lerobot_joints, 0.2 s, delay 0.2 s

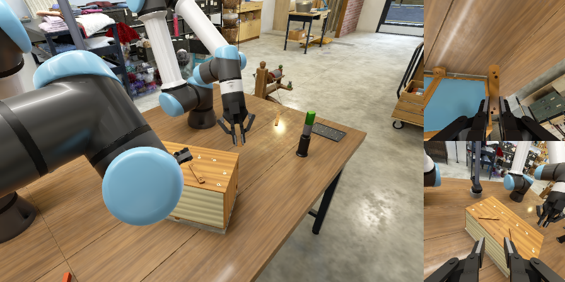R joints 7 23 75 51 58 7, 498 -107 286, -67 45 -58, 36 89 27, 32. L joints 0 -16 143 153 76 -47, 446 229 168, 42 -25 -87, 73 66 16, 15. Camera 854 -306 619, -58 58 -57, 72 70 -3
{"right_j1.pos": 6.6, "right_j2.pos": 22.8, "right_j3.pos": 75.4, "right_j4.pos": 51.2, "right_j5.pos": 58.3, "right_j6.pos": 7.1, "right_grip.pos": 38, "left_j1.pos": -0.5, "left_j2.pos": -16.4, "left_j3.pos": 143.5, "left_j4.pos": 152.8, "left_j5.pos": 75.9, "left_j6.pos": -47.3, "left_grip.pos": 17}

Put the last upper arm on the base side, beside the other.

{"right_j1.pos": 12.2, "right_j2.pos": 45.8, "right_j3.pos": 48.5, "right_j4.pos": 20.5, "right_j5.pos": 48.9, "right_j6.pos": 4.5, "right_grip.pos": 38, "left_j1.pos": 2.2, "left_j2.pos": -16.9, "left_j3.pos": 147.9, "left_j4.pos": 181.6, "left_j5.pos": 67.3, "left_j6.pos": -29.2, "left_grip.pos": 0}
